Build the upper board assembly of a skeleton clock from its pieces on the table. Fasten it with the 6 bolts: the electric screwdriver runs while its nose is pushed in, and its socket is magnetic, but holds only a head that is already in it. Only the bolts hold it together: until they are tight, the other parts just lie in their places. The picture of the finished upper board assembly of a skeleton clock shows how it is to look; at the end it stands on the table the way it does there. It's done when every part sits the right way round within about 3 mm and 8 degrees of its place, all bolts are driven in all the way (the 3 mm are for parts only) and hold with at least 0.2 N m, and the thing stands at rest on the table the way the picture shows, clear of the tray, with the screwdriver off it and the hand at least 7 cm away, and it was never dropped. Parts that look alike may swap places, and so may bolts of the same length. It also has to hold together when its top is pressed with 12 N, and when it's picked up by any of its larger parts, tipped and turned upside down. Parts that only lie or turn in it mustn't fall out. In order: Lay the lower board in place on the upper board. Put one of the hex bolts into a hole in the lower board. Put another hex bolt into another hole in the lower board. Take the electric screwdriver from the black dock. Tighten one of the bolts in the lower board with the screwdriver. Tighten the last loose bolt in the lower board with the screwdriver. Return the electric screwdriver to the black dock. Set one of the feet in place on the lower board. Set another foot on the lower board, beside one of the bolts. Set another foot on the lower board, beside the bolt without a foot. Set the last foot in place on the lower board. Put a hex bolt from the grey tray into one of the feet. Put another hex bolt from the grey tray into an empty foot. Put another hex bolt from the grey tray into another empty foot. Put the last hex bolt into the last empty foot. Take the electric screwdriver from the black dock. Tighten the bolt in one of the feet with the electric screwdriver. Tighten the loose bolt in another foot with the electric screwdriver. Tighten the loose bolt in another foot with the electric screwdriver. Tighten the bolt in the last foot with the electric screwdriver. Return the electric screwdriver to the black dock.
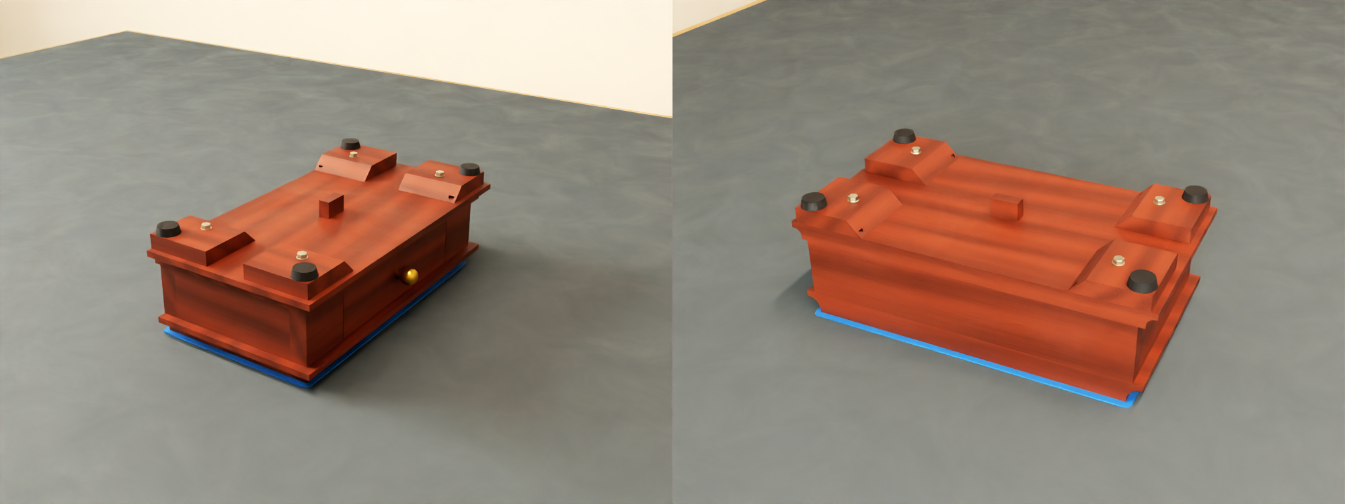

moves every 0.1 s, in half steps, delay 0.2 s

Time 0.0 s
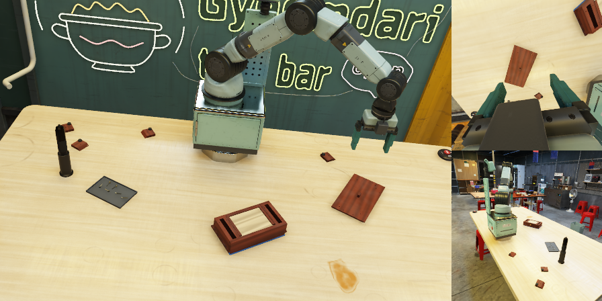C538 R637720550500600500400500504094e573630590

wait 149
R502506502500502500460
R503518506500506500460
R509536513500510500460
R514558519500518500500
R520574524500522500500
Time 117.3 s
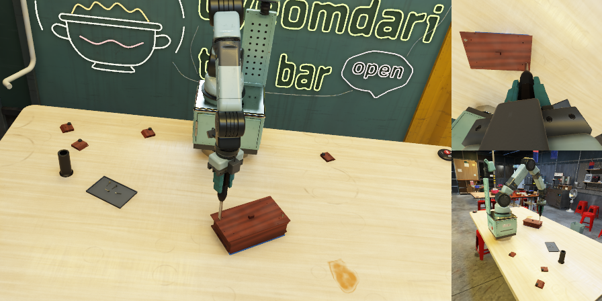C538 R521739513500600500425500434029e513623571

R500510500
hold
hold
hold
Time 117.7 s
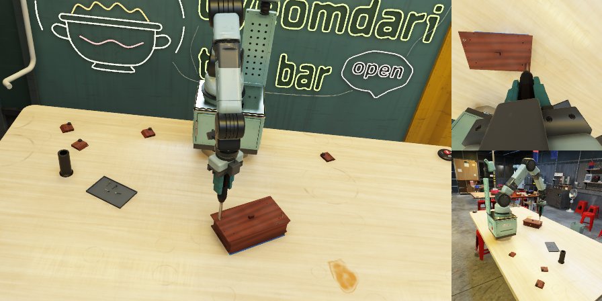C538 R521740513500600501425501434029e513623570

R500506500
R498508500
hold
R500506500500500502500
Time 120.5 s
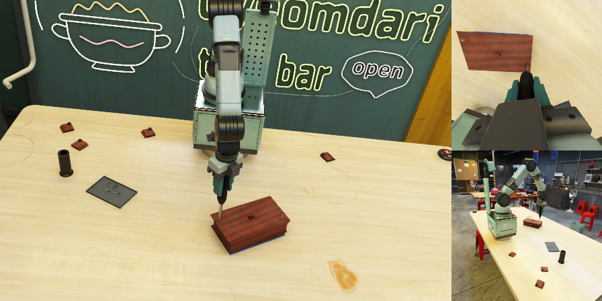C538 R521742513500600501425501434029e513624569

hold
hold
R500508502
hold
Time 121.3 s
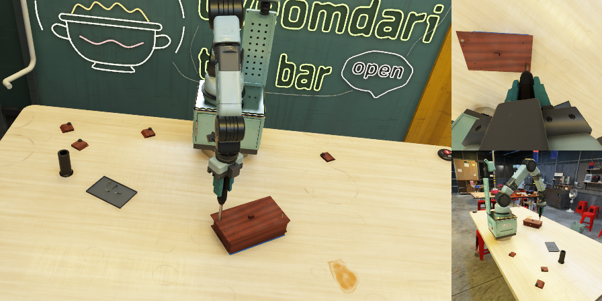C538 R521742513500600501425501434029e513624568

R498508502
hold
hold
hold
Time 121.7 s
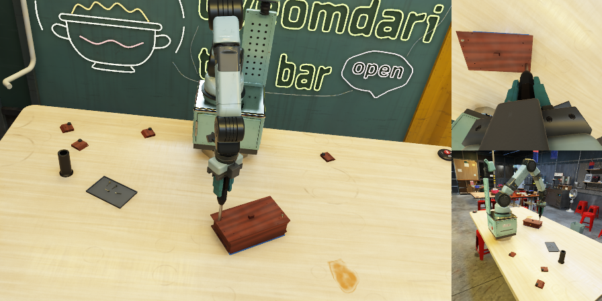C538 R521742513501600501425501434029e513624568

R498508500
hold
hold
hold
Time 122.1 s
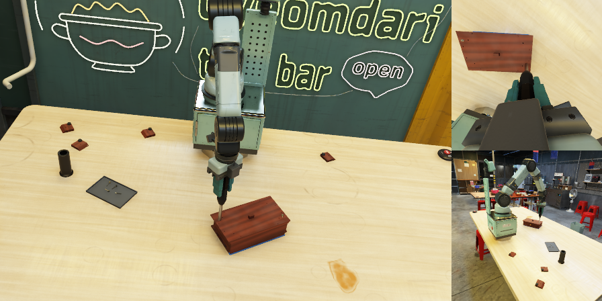C538 R521742513501600501425501434029e513624568

hold
hold
hold
hold
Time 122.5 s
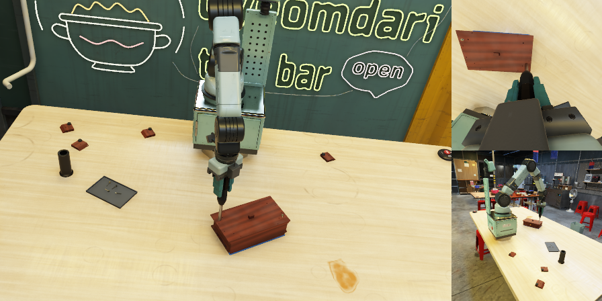C538 R521743513501600501425501433029e513625568

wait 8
R498502500
R498490500
R506474501
R528456503
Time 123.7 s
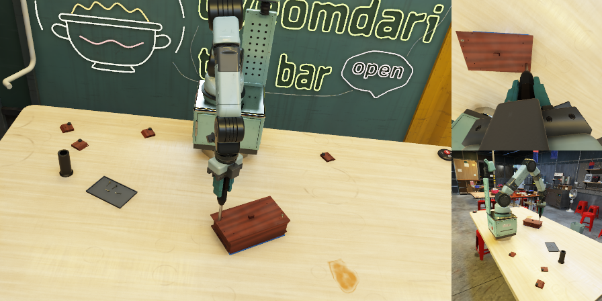C538 R521742513501600501425501434029e513624568

R558446505
R580456507
R590472508
R598480509
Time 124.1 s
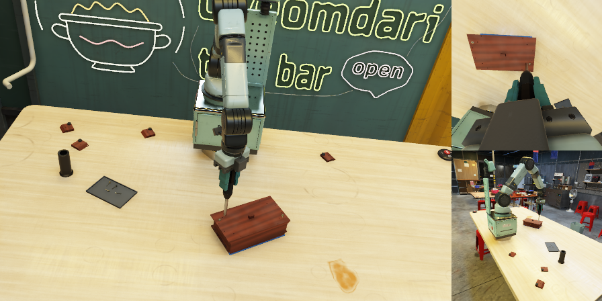C538 R527735513500600501425500434029e516621573

R599482511
R601484511
R600484509
R598488509500500500500
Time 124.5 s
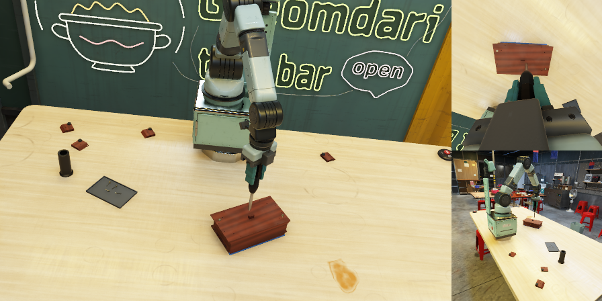C538 R547730516499600501425500434029e525619575

R592492506
R574506507
R550516505
R526522502
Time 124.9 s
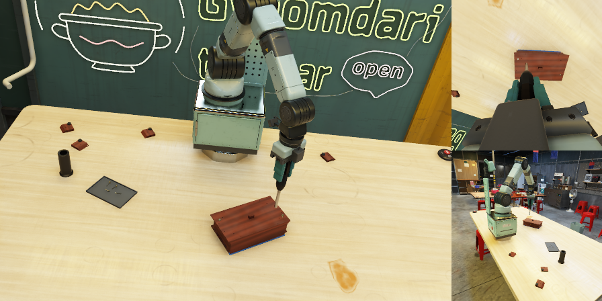C538 R567728518499600500425500434029e535620575

R510518501
R500510502
hold
R500498500
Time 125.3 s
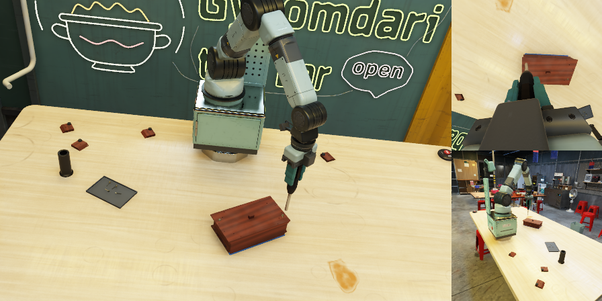C538 R574732519499600500425500434029e539623573

hold
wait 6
R498502502
R495512508
R495520510
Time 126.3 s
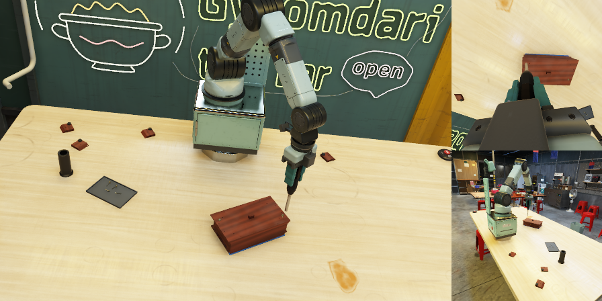C538 R574732519499600500425500434029e539623572

R495522510
R497518508
R497516506
R500512502
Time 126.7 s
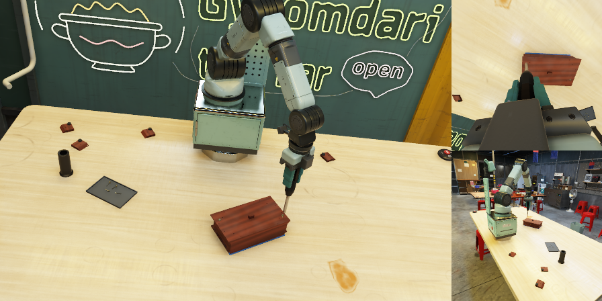C538 R573736520499600500425500434029e539624572

hold
hold
hold
hold
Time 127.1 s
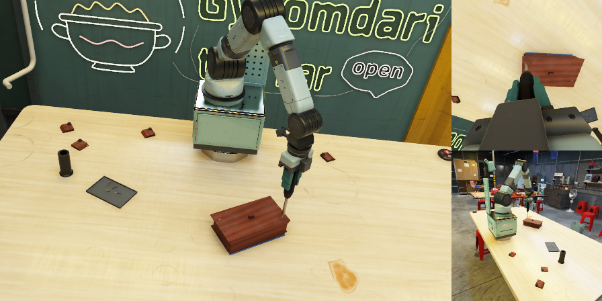C538 R573739521499600500425500434029e539625571

hold
R500500500
R500504500
R500508502
R500510502
R500510500
R500512500
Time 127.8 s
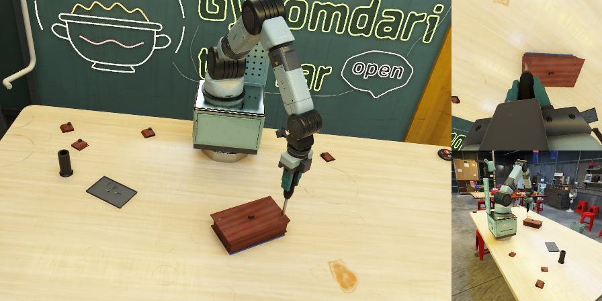C538 R573740521499600501425500434029e540625570

R500508500
hold
hold
R500506500
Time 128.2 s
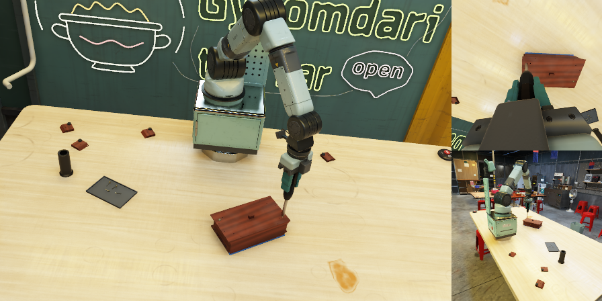C538 R573741521499600500425500434029e540626570

R500508500
hold
hold
R498508500
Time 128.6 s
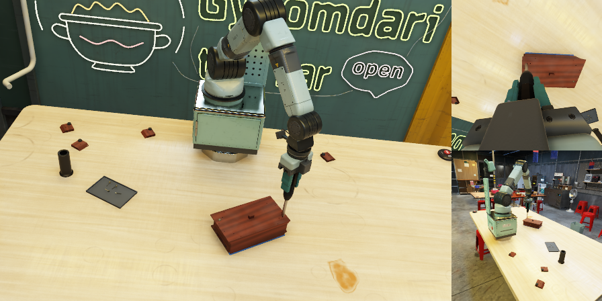C538 R573741521499600501425500434029e540626570

hold
hold
R500508500
hold
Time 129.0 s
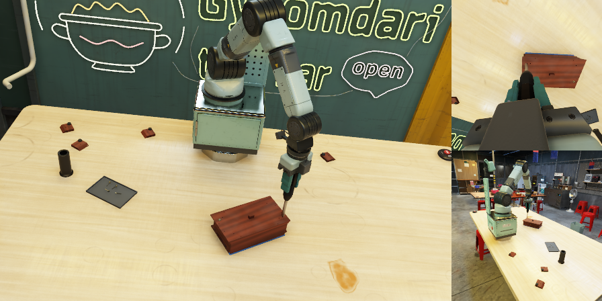C538 R573741521499600501425500434029e540626570

hold
R500508500
hold
hold
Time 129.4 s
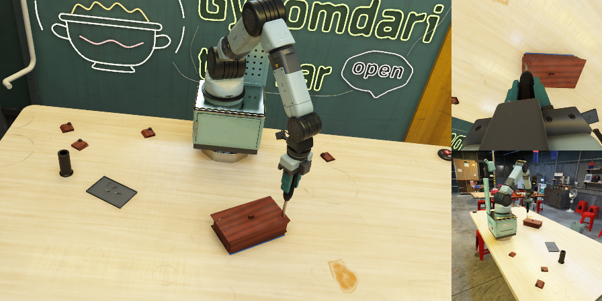C538 R573741521499600501425500434029e540626570

hold
R500508500
hold
R500508500
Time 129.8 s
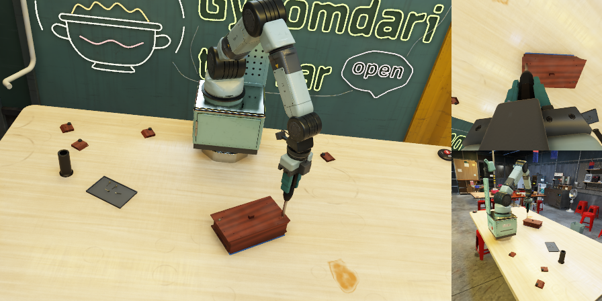C538 R573741521499600501425500434029e540626569

hold
R498508500
hold
R500508500
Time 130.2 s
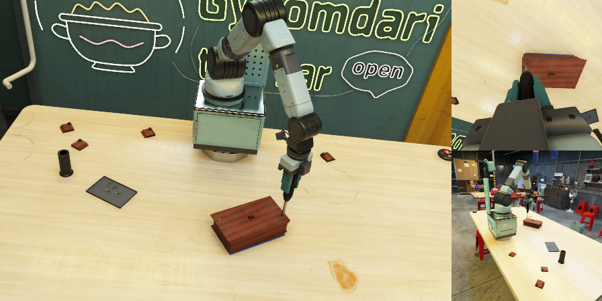C538 R573742521499600501425500434029e540626569

R500508500
hold
hold
R500508502
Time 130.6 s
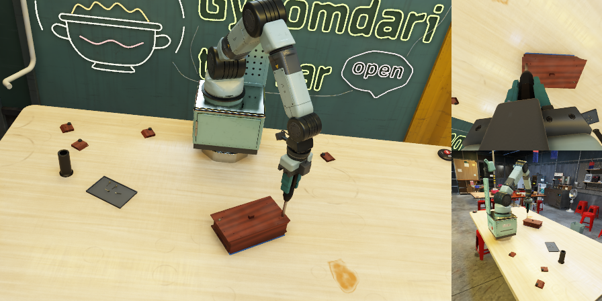C538 R573742521499600501425500434029e540626569

hold
R500508500
hold
hold
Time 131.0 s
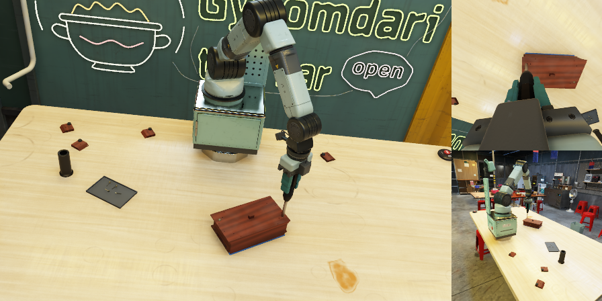C538 R573742521499600500425500434029e540626569

R498508500
hold
R500510500
hold
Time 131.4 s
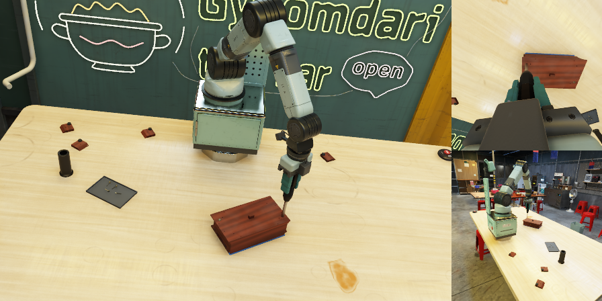C538 R573742521499600501425500434029e540626569

hold
hold
hold
hold
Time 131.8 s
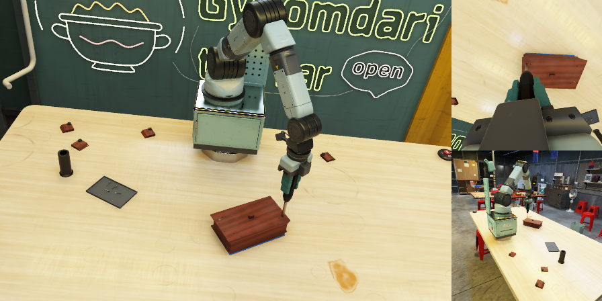C538 R573742521499600501425500434029e540627569

hold
hold
R498508500
hold
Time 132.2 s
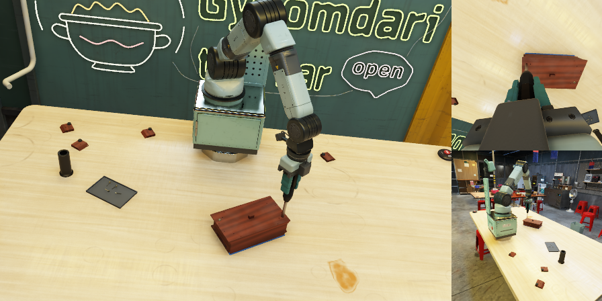C538 R573742521499600501425500434029e540627569

hold
R500508500
hold
hold
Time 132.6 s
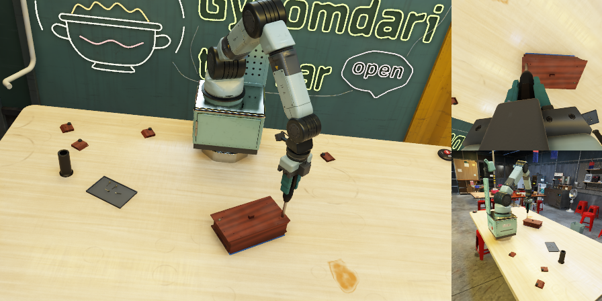C538 R573743521499600501425500434029e540627569

hold
hold
hold
hold
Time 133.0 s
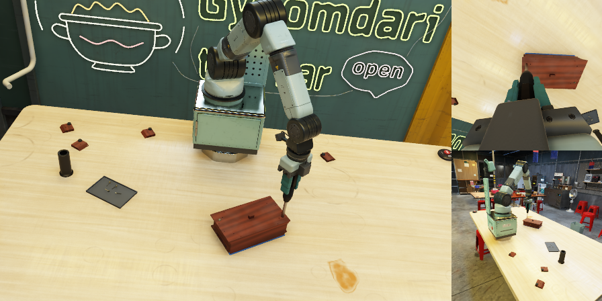C538 R573743521499600501425500434029e540627569

hold
hold
R498498502
R498482502
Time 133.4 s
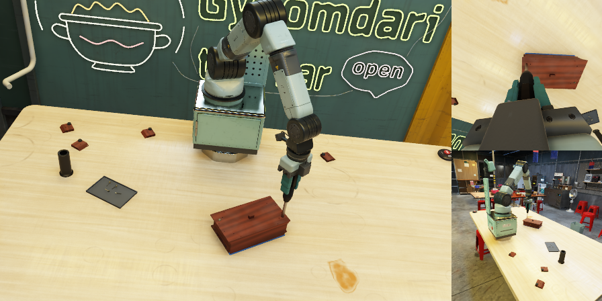C538 R573743521499600501425500434029e540627569

R483462507498502500500
R459442514500504502500
R432444520500506500500
R411462526500508500500
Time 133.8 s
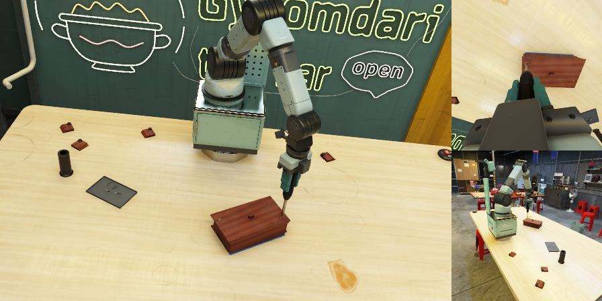C538 R572739522499600500425500434029e539624571

R399478531500508500500
R397486531502510500500
R395490530502510500500
R399494533500508502500
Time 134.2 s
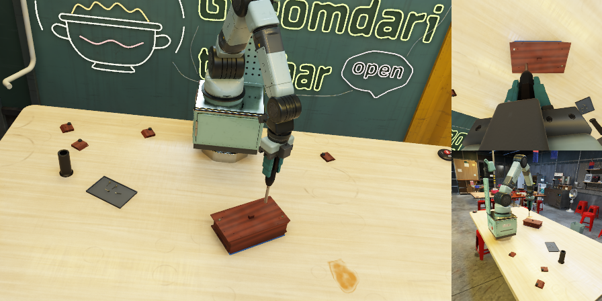C538 R555731527499600500421499438029e529616580

R396494535500508502500
R396494535500510500500
R395494532500510500500
R393494532500510500500
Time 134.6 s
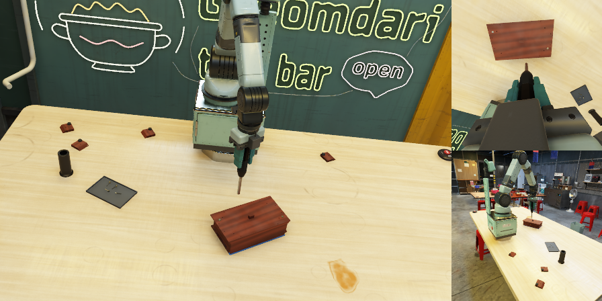C538 R533730533499600500418499443029e521611588

R397494529500510500500
R393494528500510500500
R395496528502508502500
R395496528502508502500
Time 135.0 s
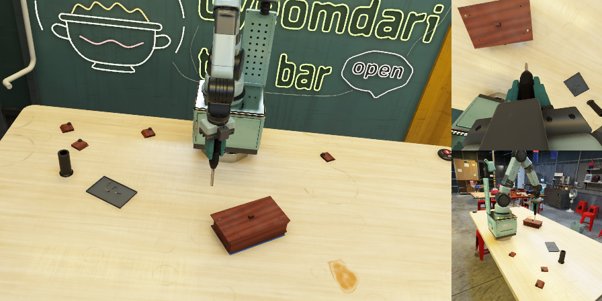C538 R511729539500600500414500450029e513609594

R399496529500510500500
R399494531500510500500
R399494533500508500500
R399496531500508500500
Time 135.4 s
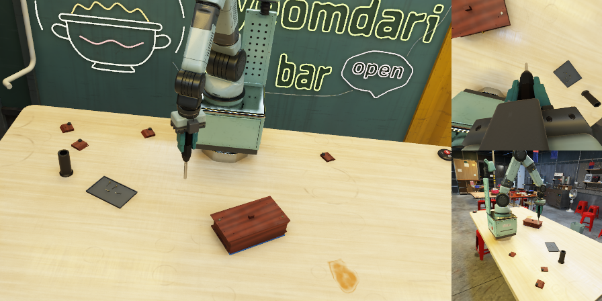C538 R489728545500600500410500455029e506608597

R395496532500510500500
R393496532500510502500
R397494531500510502500
R395492528500510500500
